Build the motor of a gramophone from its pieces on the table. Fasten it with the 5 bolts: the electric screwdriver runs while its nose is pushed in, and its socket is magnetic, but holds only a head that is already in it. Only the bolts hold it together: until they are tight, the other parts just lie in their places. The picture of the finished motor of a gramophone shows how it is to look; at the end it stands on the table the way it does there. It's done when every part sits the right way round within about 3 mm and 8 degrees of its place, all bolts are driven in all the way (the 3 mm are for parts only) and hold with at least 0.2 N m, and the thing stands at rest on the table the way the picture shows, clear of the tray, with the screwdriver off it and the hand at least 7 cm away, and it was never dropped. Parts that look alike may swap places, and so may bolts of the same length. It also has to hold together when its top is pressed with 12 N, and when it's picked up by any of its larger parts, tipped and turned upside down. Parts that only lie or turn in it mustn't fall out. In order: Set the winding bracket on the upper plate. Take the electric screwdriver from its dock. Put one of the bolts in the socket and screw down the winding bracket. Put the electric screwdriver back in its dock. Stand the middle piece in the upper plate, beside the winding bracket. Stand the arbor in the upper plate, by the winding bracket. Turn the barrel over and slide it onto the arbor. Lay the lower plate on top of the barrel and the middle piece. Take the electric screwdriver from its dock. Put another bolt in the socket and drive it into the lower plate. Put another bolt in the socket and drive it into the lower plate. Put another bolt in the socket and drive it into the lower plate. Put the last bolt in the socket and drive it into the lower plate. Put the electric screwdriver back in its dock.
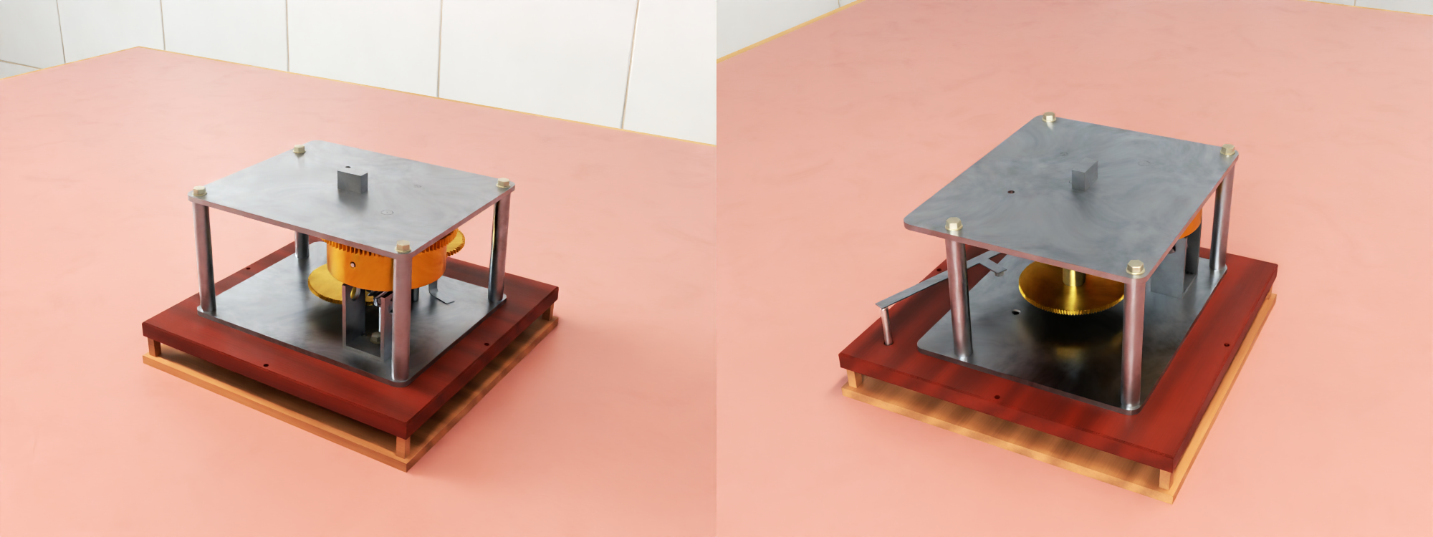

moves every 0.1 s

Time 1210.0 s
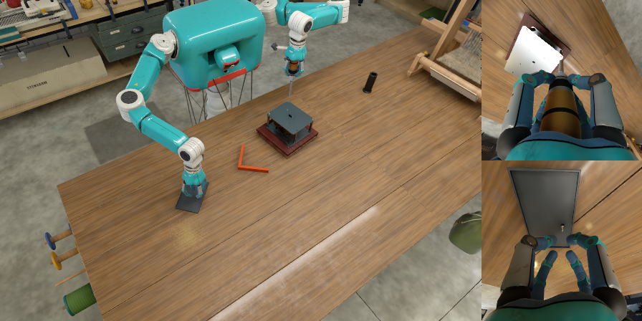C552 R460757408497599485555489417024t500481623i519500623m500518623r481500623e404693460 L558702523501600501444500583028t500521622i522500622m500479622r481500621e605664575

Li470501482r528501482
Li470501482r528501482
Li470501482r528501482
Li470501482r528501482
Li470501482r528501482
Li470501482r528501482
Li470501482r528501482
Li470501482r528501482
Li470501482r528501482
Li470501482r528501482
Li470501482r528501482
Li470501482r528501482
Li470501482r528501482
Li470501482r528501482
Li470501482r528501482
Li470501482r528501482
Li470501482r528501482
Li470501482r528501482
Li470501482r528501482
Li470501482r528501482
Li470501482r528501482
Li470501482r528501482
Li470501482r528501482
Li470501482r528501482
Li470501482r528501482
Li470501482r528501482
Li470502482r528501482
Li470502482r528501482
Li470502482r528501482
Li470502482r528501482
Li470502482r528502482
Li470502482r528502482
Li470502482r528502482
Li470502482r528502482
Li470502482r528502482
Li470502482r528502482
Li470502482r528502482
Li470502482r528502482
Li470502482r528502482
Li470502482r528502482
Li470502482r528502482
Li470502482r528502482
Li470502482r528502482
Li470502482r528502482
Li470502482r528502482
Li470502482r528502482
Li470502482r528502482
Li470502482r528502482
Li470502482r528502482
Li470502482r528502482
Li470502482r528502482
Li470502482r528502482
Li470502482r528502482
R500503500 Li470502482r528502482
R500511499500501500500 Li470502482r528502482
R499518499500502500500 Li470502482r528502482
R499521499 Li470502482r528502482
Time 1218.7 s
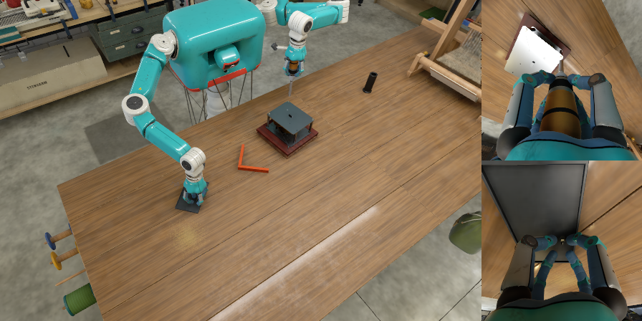C552 R459768407496599485553489416024t500481623i519500623m500518623r481500623e407699460 L558702523501600501444500583028t500521622i522500622m500479622r481500621e605664575

R500501500t500503500i497500500m500498500r502500500 Li470502482m501531480r528502482
R500502500t500505500i495500500m500496500r505500500 Li470502482m501531480r528502482
Ri495500500 Li470502482m501531480r528502482
R499501500t500504500i495500500m500495500r505500500 Li470502482m501531480r528502482
Rt500504500i495500500m500495500r505500500 Li470502482m501531480r528502482
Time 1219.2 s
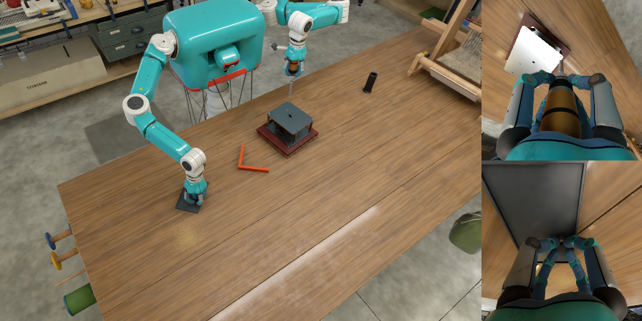C552 R460768407497599485553489416016t500486623i514500623m500515623r485500623e408699460 L558702523501600501444500583028t500521622i522500622m500479622r481500621e605664575

Rt500504500i496500500m500495500r505500500 Li470502482m501531480r528502482
Rt500504501i496500501m500495500r505500500 Li470502482m501531480r528502482
Rt500503501i496500501m500495500r505500500 Li471502482m501531480r528502482
Rt500504501i496500501m500495500r506500500 Li471502482m501531480r528502482
Rt500505500i494500500m500494500r506500500 Li470502482m501531480r528502482
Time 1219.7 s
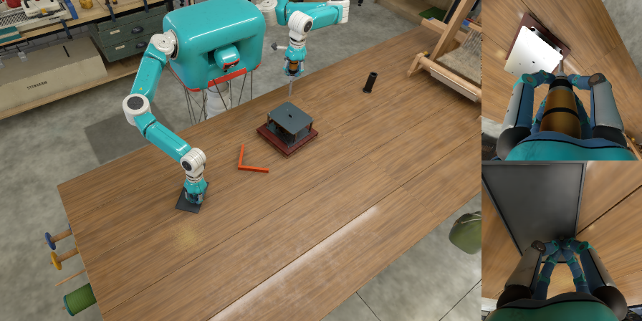C552 R460768407497599485553489416003t500492624i508500624m500509624r491500624e408699460 L558702523501600501444500583028t500521622i522500622m500479622r481500621e605664575

Ri496500499m500495499r505500499 Li470502482m501531480r528502482
Rt500510494i485500491m500485491r515500491 Li470502482m501531480r528502482
R498502500t500520487i472500480m500473480r528500480 Li471502482m501531480r528502482
Rt500526480i464500469m500465469r536500468e500497500 Li471502482m501531480r528502482
Li471502482m501531480r528502482
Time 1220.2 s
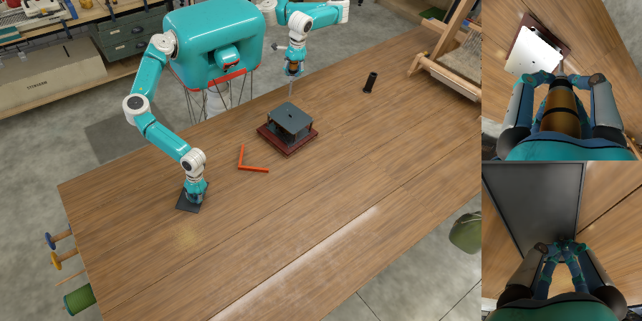C552 R460768407497599485553489416000t500495623i505500624m500506623r494500624e408698460 L558702523501600501444500583028t500521622i522500622m500479622r481500621e605664575

Li470502482m501531480r528502482
R498501501500500500500i466500469 Li470502482m501531480r528502482
Li471502482m501531480r528502482
Li471502482m501531480r528502482
Li471502482m501531480r528502482
Li471502482m501531480r528502482
Li471502482m501531480r528502482
Li471502482m501531480r528502482
Li471502482m501531480r528502482
Li471503482m501531480r528502482
Li471503482m501531480r528502482
Li471503482m501531480r528502482
Li471503482m501531480r528502482
Li471503482m501531480r528502482
Li471503482m501531480r528502482
Li471503482m501531480r528502482
Li471503482m501531480r528503482
Li471503482m501531480r528503482
Li471503482m501531480r528503482
Li471503482m501531480r528503482
Li471503482m501531480r528503482
Li471503482m501531480r528503482
Li471503482m501531480r528503482
Li471503482m501531480r528503482
Li471503482m501531480r528503482
Li471503482m501531480r528503482
Li471503482m501531480r528503482
Li471503482m501531480r528503482
Li471503482m501531480r528503482
Li471503482m501531480r528503482
Li471503482m501531480r528503482
Li471503482m501531480r528503482
Li471503482m501531480r528503482
Li471503482m501531480r528503482
Li471503482m501531480r528503482
Li471503482m501531480r528503482
Li471503482m501531480r528503482
Li471503483m501531480r528503482
Li471503483m501531480r528503482
Li471503482m501531480r528503482
Li471503482m501531480r528503482
Li471503482m501531480r528503482
Li471503482m501531480r528503482
Li471503482m501531480r528503482
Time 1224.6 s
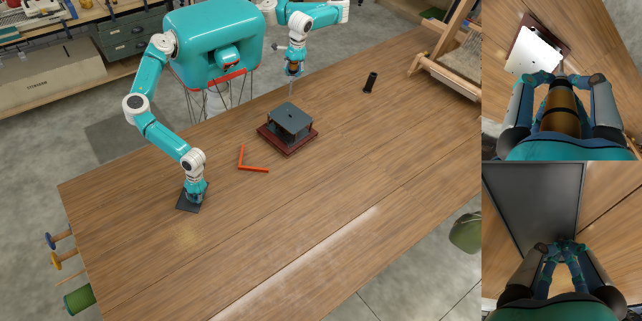C552 R460768407497599484553488416000t500495623i505500624m500506623r494500624e408698460 L558702523501600501444500583028t500521622i522500622m500479622r481500621e605663575

R498495500 L496497497499501501500i471503482m501531480r528503482
R499487500 L492497491497501502500i471503482m501531480r528503482
R506478505503501498500 L487497484494501503500i471503483m501531480r528503482
R514474512509503496500 L483496479492501504500i471503483m501531480r528503482
R524478518512504495500 L482497475492502504500i471503482m501531480r528503482
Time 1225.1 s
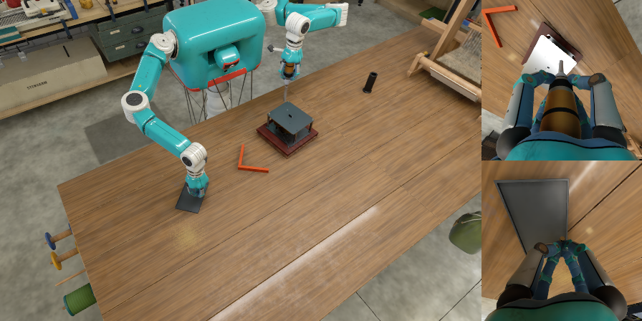C552 R464760410501600493550494414000t500496623i504500624m500506623r494500624e408695460 L552701514495600492446504584028t500521622i522500622m500479622r481500621e603665571

R534487524513505494500 L482499473491502504500i471503482m501531480r528503482
R538492527514505494500 L481499472491502505500i471503482m501531480r528503482
R538492528515504494500 L481498473491502505500i471503483m501531480r528503482
R537493527514504494500 L480499473490502505500i471503483m501531480r528503482e492503487
R538493526514505495500 L479500473490502504500i471503482m501531480r528503481
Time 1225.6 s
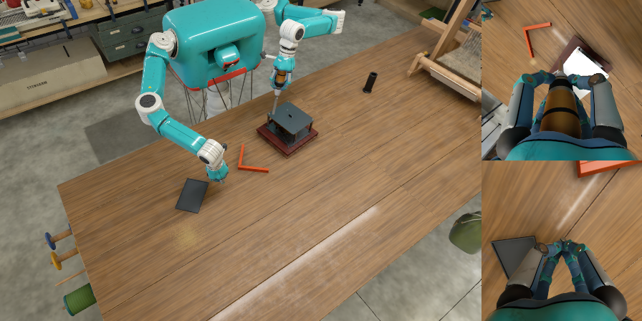C552 R483756423511598517543510411000t500496623i504500623m500506623r494500624e421696459 L542702500486596477448513585028t500521622i522500622m500479622r481500621e598667562

R537492525514505495500 L479501474490502504500i471503482m501531480r528503481
R535493525513504496500 L480504473491502505500i471503482m501531480r528503481
R528493519510503497500 L480505472491502505500i471503482m501531480r528503481
R519494512507502498500i467500470 L479508473490501504500i471503482m501531480r528503481
R510496506503501498500 L479511474490501504500i471503482m501531480r528503481
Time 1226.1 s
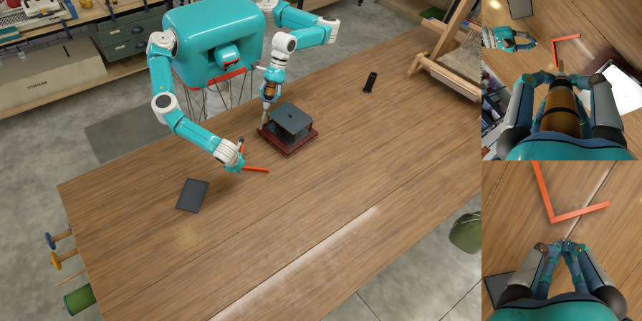C552 R501753434520591536538527412000t500496623i504500623m500506623r494500624e435698461 L530705484477589461450523583028t500521622i522500622m500479622r481500621e592673554

L479514474490502504500i471503482m501531480r528503481
L480516474490502504500i471503482m501531480r528503481
L481518475491502504500i471503482m501531480r528503481
L483519476491501504500i471503482m501531480r528503481
L484520477492501503500i471503482m501531480r528503481
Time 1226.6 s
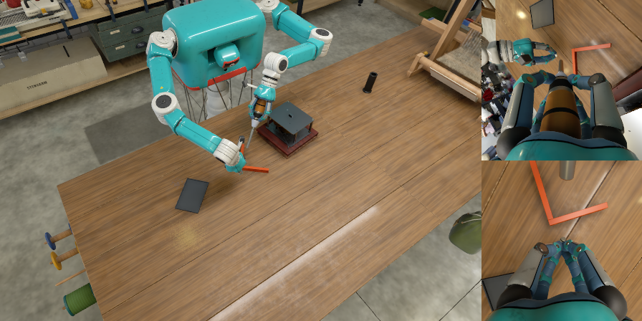C552 R502753435520591537539527412000t500496623i504500623m500506623r494500624e435698461 L519716469469579447450534580028t500521622i522500622m500479622r481500621e585683548

L487517482i471503482m501531480r528503481
L491512488498500501500i471503483m501531481r528503482
L496506495i471503483m501531481r528503482
L499501500i471503482m501531480r528503481
Li471503482m501531480r528503481
Li471503482m501531480r528503481
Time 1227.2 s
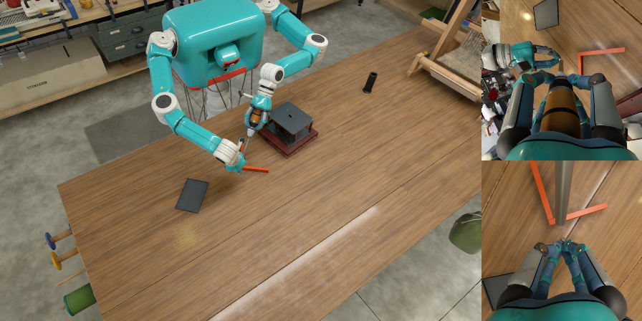C552 R502753435520591537539527412000t500496623i504500623m500506623r494500624e435698461 L515722462467576444450536579028t500521622i522500622m500479622r481500621e581688545

Li471503482m501531480r528503482
Li471503482m501530480r528503482
Li471503482m501530480r528503481
Li471503482m501530480r528503481
Li471503483m501530481r528503482
Li471503483m501530481r528503482
Li471503483m501530481r528503482
Li471503482m501530480r528503481
Li471503482m501530480r528503481
Li471503483m501530481r528503482
Li471503483m501530481r528503482
Li471503483m501530481r528503482
Li471503483m501530481r528503482
Li471503483m501530481r528503482
Li471503483m501530481r528503482
Li471503483m501530481r528503482
Li471503483m501530481r528503482
Li471503483m501530481r528503482
Li471503483m501530481r528503482
Li471503483m501530481r528503482
Li471503483m501530481r528503482
Li471503483m501530481r528503482
Li471503483m501530481r528503482
Li471503483m501530481r528503482
Li471503483m501530481r528503482
Lt500478487i471503482m501530481r528503482
Li471503482m501530481r528503482
Li471503483m501530481r528503482
Li471503483m501530481r528503482
Li471503483m501530481r528503482
Li471503483m501530481r528503482
Li471503483m501530481r528503482
Li471503483m501530481r528503482
Li471503483m501530481r528503482
Li471503483m501530481r528503482
Li471503483m501530481r528503482
Li471503483m501530481r528503482
Li471503482m501530481r528503482
Li471503482m501530481r528503482
Li471503483m501530481r528503482
Li471503483m501530481r528503482
Li471503483m501530481r528503482
Li471503482m501530481r528503482
Li471503482m501530481r528503482
Li471503482m501530481r528503482
Li471503483m501530481r528503482
Li471503483m501530481r528503482
Li471503482m501530481r528503482
Li471503482m501530481r528503482
Li471503482m501530481r528503482
Li471503482m501530481r528503482
Li471503482m501530481r528503482
Li471503482m501530481r528503482
Li471504482m501530481r528503482
Li471504482m501530481r528503482
Li471504482m501530481r528503482
Li471504482m501530481r528503482
Li471504482m501530481r528503482
Li471504482m501530481r528503482
Li471504482m501530481r528503482
Li471504482m501530481r528503482
Li471504482m501530481r528503482
Li471504482m501530481r528503482
Li471504482m501530481r528503482
Li471504482m501530481r528503482
Li471504482m501530481r528503482
Li471504482m501530481r528503482
Li471504482m501530481r528503482
Li471504482m501530481r528503482
Li471504482m501530481r528503482
Li471504482m501530481r528503482
Li471504482m501530481r528503482
Li471504482m501530481r528503482
L502499498501501501500i471504482m501530481r528503482
L507502492502503503500i471504482m501530481r528503482
L510505487502505505500i471504482m501530481r528504482
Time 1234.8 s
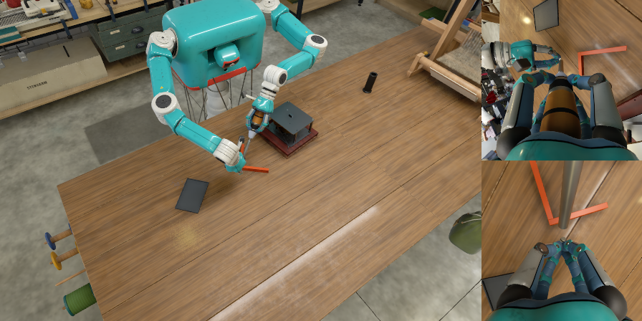C552 R502753435520591537539527412000t500496623i504500623m500506623r494500624e435698461 L517724460463576447451533581028t500521622i522500622m500479622r481500621e581689545

L510507486502506506500i471504482m501530481r528504482
L506507489502505505500i471504482m501530481r528504482
L500505493i471504482m501530481r528504482
R499497501 L497502497i471504482m501530481r528504482
L498499499500500500500i471504482m501530481r528504482
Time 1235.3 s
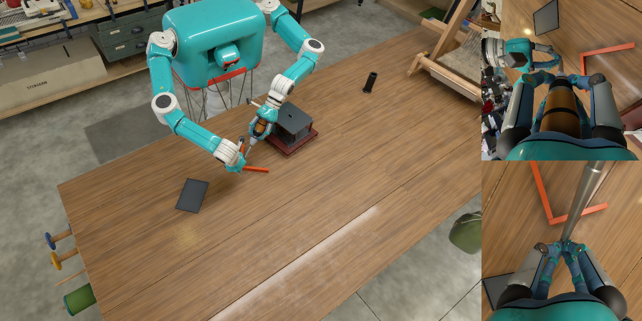C552 R502752435520591537539527412000t500496623i504500623m500506623r494500624e435698461 L518727455456575451454528584028t500521622i522500622m500479622r481500621e578693544

Li471504482m501530481r528504482
Li471504482m501530481r528504482
Li471504482m501530481r528504482
Li471504482m501530481r528504482
Li471504482m501530481r528504482
Li471504482m501530481r528504482
Li471504482m501530481r528504482
Li471504482m501530481r528504482
L499498502i471504482m501530481r528504482
L498499502i471504482m501530481r528504482
L497500501i471504482m501530481r528504482
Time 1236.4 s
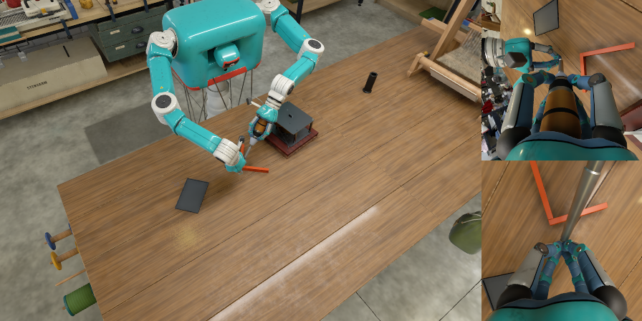C552 R502752435520591537539527412000t500496623i504500623m500506623r494500624e435698461 L519727455456575451454528584028t500521622i522500622m500479622r481500621e577693544

L497500499i471504482m501530481r528504482
L499500499502496503500i471504482m501530481r528504482
L500500501505490507500i471504483m501530481r528504482
L499500502507487509500i471504483m501530481r528504482
L498499502508486509500i471504483m501530481r528504482
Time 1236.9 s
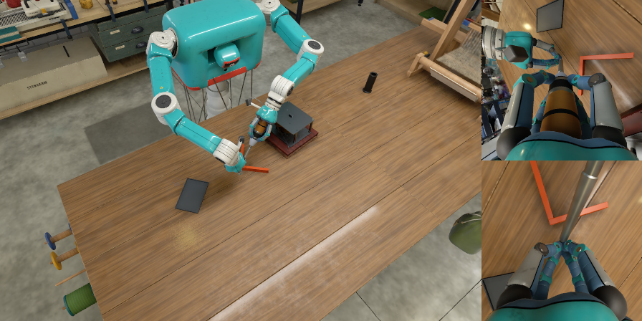C552 R501753435520591537538527412000t500496623i504500623m500506623r494500624e435698461 L518728455456575451444520581028t500521622i522500622m500479622r481500621e577694544

L497498501508486509500i471504483m501530481r528504482
L497497500507487509500i471504483m501530481r528504482
L498497500507487509500i471504483m501530481r528504482
L500497499507486509500i471504483m501530481r528504482
L500497500508486509500i471504483m501530481r528504482
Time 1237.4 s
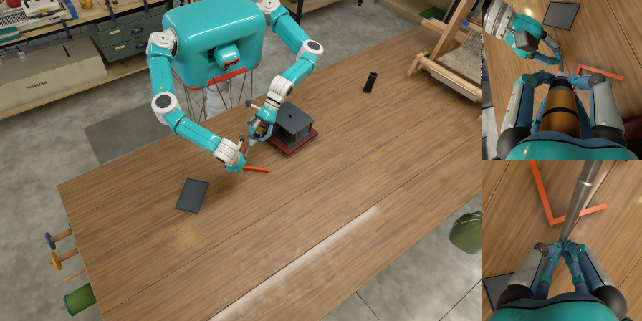C552 R502752435520591537539527412000t500496623i504500623m500506623r494500624e435698461 L517728454456575450422495562028t500521622i522500622m500479622r481500621e577694544

L501498501508487509500i471504483m501530481r528504482
L500498501509484511500i471504483m501530481r528504482
L498498502511479514500i471504483m501530481r528504482
L497498503512476515500i471504483m501530481r528504482
L499498502513476516500i471504483m501530481r528504482
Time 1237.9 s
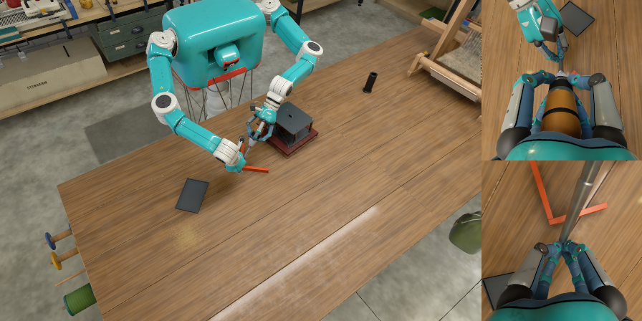C552 R502752435520591537539527412000t500496623i504500623m500506623r494500624e435698461 L517728454456574450410466528028t500521622i522500622m500479622r481500621e577696544

L500498501513476516500i471504483m501530481r528504482
L499498501513476516500i471504483m501530481r528504482
L499497501513476516500i471504483m501530481r528504482
L500497501513476516500i471504483m501530481r528504482
L500497501513476516500i471504483m501530481r528504482
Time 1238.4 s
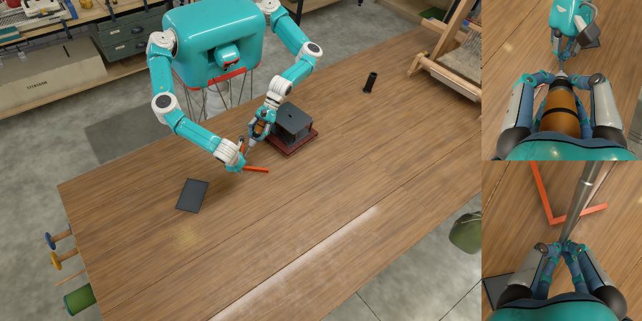C552 R502752435520591537539527412000t500496623i504500623m500506623r494500624e435698461 L517728454457574449422441481028t500520622i522500622m500479622r481500621e576697544

L499497501513476516500i471504483m501530481r528504482
L499496501513476516500i470504483m501530481r528504482
L499496501513476516500i470504483m501530481r528504482
L499497501509483511500i470504482m501530481r528504482
L499498501504493505500i470504482m501530481r528504482
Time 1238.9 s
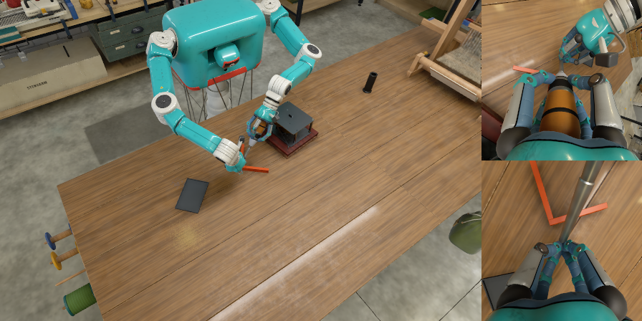C552 R502752435520591537539527412000t500496623i504500623m500506623r494500624e435698461 L517728454458575448461434436028t500520622i522500622m500479622r481500621e576699544

Li470504482m501530481r528504482
Li470504482m501530481r528504482
Li470504482m501530481r528504482
L499497501i470504482m501530481r528504482
Li470504482m501530481r528504482
Li470504482m501530481r528504482
Li470504482m501530481r528504482
Li470504482m501530481r528504482
Li470504482m501530481r528504482
Li470504482m501530481r528504482
Li470504482m501530481r528504482
Li470504482m501530481r528504482
Li470504482m501530481r528504482
Li470504482m501530481r528504482
Li470504482m501530481r528503482
Li470504482m501530481r528503482
Li470504482m501530481r528503482
Li470504482m501530481r528503482
Li470504482m501530481r528503482
Lt500479488i470504482m501530481r528503482
Li470504482m501530481r528503482
Li470504482m501530481r528503482
Li470504482m501530481r528503482
Li470504482m501530481r528503482
Li470504482m501530481r528503482
Li470504482m501530481r528503482
Li470504482m501530481r528503482
Li470504482m501530481r528503482
Li470504482m501530481r528503482
Li470504482m501530481r528503482
R500500501t500524482 Li470504482m501530481r528503482
Rt500520485i471500475m500471476r530500475 Li470504482m501530481r528503482
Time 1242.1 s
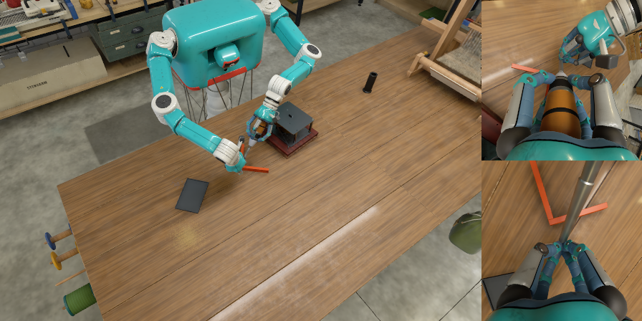C552 R502752435521591537539527412000t500496623i504500623m500506623r494500624e435698461 L517728454458575449463434435028t500521622i522500622m500479622r481500621e575699544

R499499501t500508494i487500490m500486490r515500489 Li470504482m501530481r528503482
Rt500496499i503500498m500501498r499500498 Li470504482m501530481r528503482
Rt500493500i508500500m500505500r494500499 Li470504482m501530481r528503482
Li470504482m501530481r528503482
Rr497500500 Li470504482m501530481r528503482
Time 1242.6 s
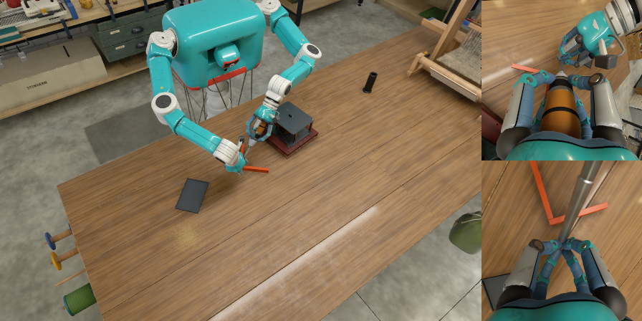C552 R502753435520591537539527412007t500490623i510500623m500510623r490500623e435698461 L517728454458575449463434435028t500521622i522500622m500479622r481500621e575699544

Li470504481m501530481r528503482
Rt500497501i502500500m500502500r498500500 Li470504481m501530481r528503482
Rt500490500i507500500m500508500r493500500 Li470504481m501530481r528503482
R499499501t500490500r493500500 Li470504481m501530481r528503482
R496497498497500502500t500491500m500506500 L503493504i470504481m501530481r528503482
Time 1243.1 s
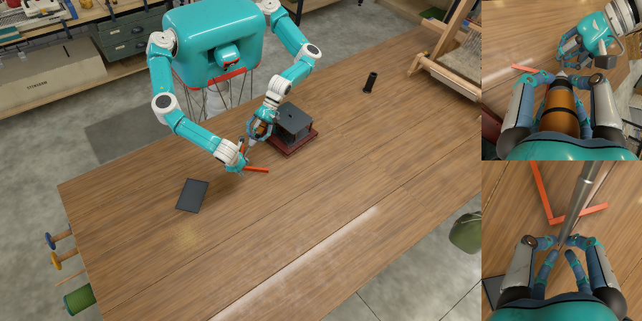C552 R501753435520591536538527412024t500480623i517500623m500517623r483500623e435698461 L517728454457575449463434435028t500520622i522500622m500479622r481500621e575699544

R492492494493500504500t500498500 L507487508i470504481m501530481r528503482
R490481490485500507500t500502500 L513480512503499499500i470504481m501530480r528503482
R489472488477500512500 L517474515507497497500i470503481m501530480r528503482
R491472489477500512500 L521471515510496495500i470503481m501530481r528503482
R493479493483500509500 L523470514512495495500i470503481m501530481r528503482
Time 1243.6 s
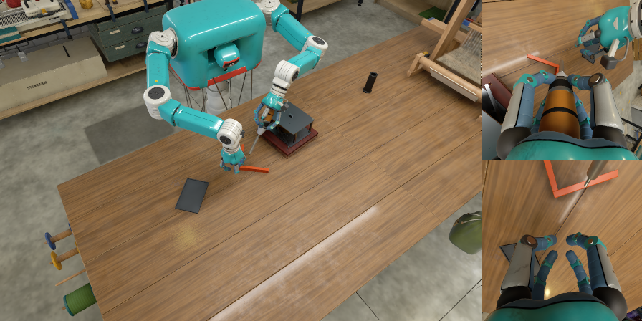C552 R496742428503600505536503407024t500481623i518500623m500519623r481500623e430688459 L526716461464582456463444426028t500520622i522500622m500479622r481500621e581691546

R495488496491500505500 L524470512512494494500i470503481m501530481r528503482e501475498
R498494499 L524471511512494494500i470503481m501530480r528503482
L525475512512494494500i470503481m501530480r528503482
R500498500 L525480513512494493500i470503481m502530481r528503482
L526485514512493493500i470503481m502530481r528503482
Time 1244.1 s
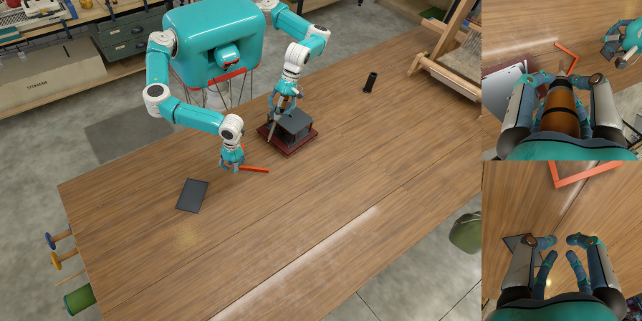C552 R495741427500600500536500407024t500481623i518500623m500519623r481500623e430686459 L539705467477593471466465413028t500521622i522500622m500479622r481500621e581677545

L527487514512493493500i470503481m502530481r528503482
L529491514511493493500i470503481m502530481r528503482
L528495514511494493500i470503481m502530481r528503482
L527498514510494492500i470503481m502530481r528503482
L525499513509494492500i470503481m502530481r528503482
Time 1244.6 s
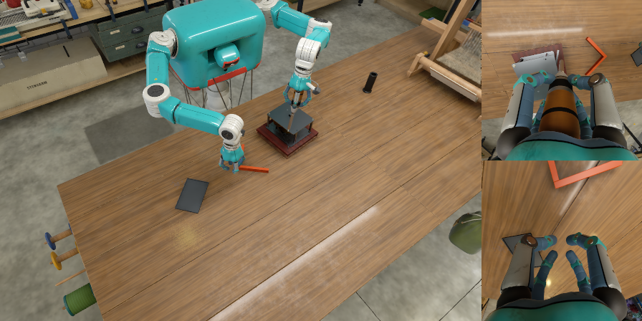C552 R495741427500600500536500407024t500481623i518500623m500519623r481500623e430686459 L557702475495599491476490403028t500521622i522500622m500479622r481500621e581670546

L520498510508495494500i470503481m502530481r528503482
L514498507505497496500i470503481m502530481r528503482
L507498504502498498500i470503481m502530481r528503482
L502498503501499499500i470503481m502530481r528503482
Li470503481m502530481r528503482
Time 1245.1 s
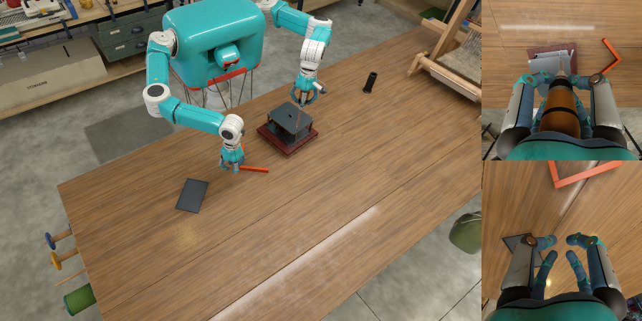C552 R495741427500600500536500407024t500481623i518500623m500519623r481500623e430686459 L563703477500600498480498402028t500521622i522500622m500479622r481500621e581668546

Li470503481m502530481r528503482
Li470503481m502530481r528503482
Li470503481m502530481r528503482
Li470503481m502530481r528503482
Li470503481m502530481r528503482
Li470503481m502530481r528503482
Li470503481m502530481r528503482
Li470503481m502530481r528503482
Li470503481m502530481r528503482
Li470503481m502530481r528503482
Li470503481m502530481r528503482
Li470503481m502530481r528503482
Li470503481m502530481r528503482
Li470503481m502530481r528503482
Li470503481m502530481r528503482
Li470503481m502530481r528503482
Li470503481m502530481r528503482
Li470503481m502530481r528503482
Li470503481m502530481r528503482
Li470503481m502530481r528503482
Li470503480m502530480r528503482
Li470503480m502530480r528503482
Li470503481m502530481r528503482
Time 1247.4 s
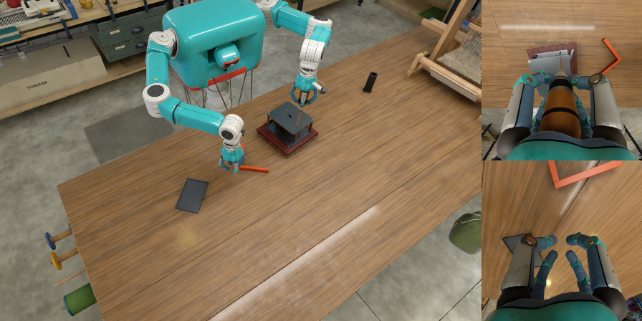C552 R495741427500600500536500407024t500481623i518500623m500519623r481500623e430686459 L563703477500600498480498402028t500521622i522500622m500479622r481500621e581668546

Li470503481m502530481r528503482
Li470503481m502530481r528503482
Li470503481m502530481r528503482
Li470503481m502530481r528503482
Li470503481m502530481r528503482
Li470503481m502530481r528503482
Li470503481m502530481r528503482
Li470503481m502530480r528503482
Li470503481m502530480r528503482
Li470503481m502530481r528503482
Li470503481m502530481r528503482
Li470503481m502530481r528503482
Li470503481m502530480r528503482
Li470503481m502530480r528503482
Li470503481m502530481r528503482
Li470503481m502530481r528503482
Li470503481m502530481r528503482
Li470503481m502530480r528503482
Li470503481m502530480r528503482
Li470503481m502530481r528503482
Li470503481m502530481r528503482
Li470503481m502530481r528503482
Li470503481m502530480r528503482
Li470503481m502530480r528503482
Li470503481m502530481r528503482
Li470503481m502530481r528503482
Li470503481m502530481r528503482
Li470503481m502530480r528503482
Li470503481m502530480r528503482
Li470503481m502530480r528503482
Li470504481m502530481r528504482
Li470504481m502530481r528504482
Li470504481m502530480r528504482
Li470504481m502530480r528504482
Li470504481m502530480r528504482
Li470504481m502530481r528504482
Li470504481m502530481r528504482
Li470504481m502530480r528504482
Li470504481m502530480r528504482
Li470504481m502530480r528504482
Li470504481m502530481r528504482
Li470504481m502530481r528504482
Li470504481m502530480r528504482
Li470504481m502530480r528504482
Li470504481m502530480r528504482
Li470504481m502530480r528504482
Li470504481m502530480r528504482
Li470504481m502530480r528504482
Li470504481m502530480r528504482
Li470504481m502530480r528504482
Li470504481m502530480r528504482
Li470504481m502530480r528504482
Li470504481m502530480r528504482
Li470504481m502530480r528504482
Li470504481m502530480r528504482
Li470504481m502530480r528504482
Li470504481m502530480r528504482
Li470504481m502530480r528504482
Li470504481m502530480r528504482
Li470504480m502530480r528504482
Li470504480m502530480r528504482
Li470504481m502530480r528504482
Li470504481m502530480r528504482
Li470504481m502530480r528504482
Li470504481m502530480r528504482
Li470504481m502530480r528504482
Li470504481m502530480r528504482
Li470504481m502530480r528504482
Li470504481m502530480r528504482
Li470504481m502530480r528504482
Li470504481m502530480r528504482
Li470504481m502530480r528504482
Li470504481m502530480r528504482
Li470504481m502530480r528504482
Li470504481m502530480r528504482
Li470504481m502530480r528504482
Li470504481m502530480r528504482
L500498501i470504481m502530480r528504482
L500501501i470504481m502530480r528504482
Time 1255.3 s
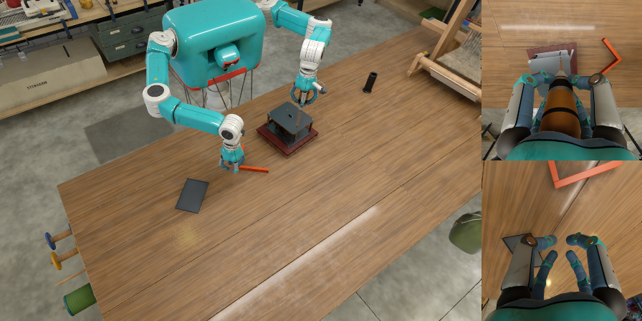C552 R495741427500600500536500407024t500481623i518500623m500519623r481500623e430686459 L563703477500600498480498402028t500521622i522500622m500479622r481500621e581668546

L501505501i470504481m502530480r528504482
L501507501i470504481m502530480r528504482
L501506502i470504481m502530480r528504482
L500503502i470504480m502530480r528504482
L499500501i470504480m502530480r528504482
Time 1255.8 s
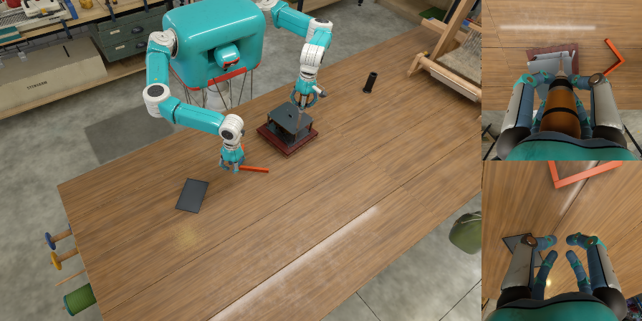C552 R495741427500600500536500407024t500481623i518500623m500519623r481500623e430686459 L563707478500600498480498402028t500521622i522500622m500479622r481500621e583671547

Li470504481m502530480r528504482
Li470504481m502530480r528504482
Li470504481m502530480r528504482
Li470504481m502530480r528504482
Li470504481m502530480r528504482
Li470504481m502530481r528504482
Li470504481m502530481r528504482
Li470504481m502530480r528504482
Li470504481m502530480r528504482
L500497501i470504481m502530480r528504482
L500498501i470504481m502530481r528504482
Li470504481m502530481r528504482
L500499501i470504481m502530480r528504482
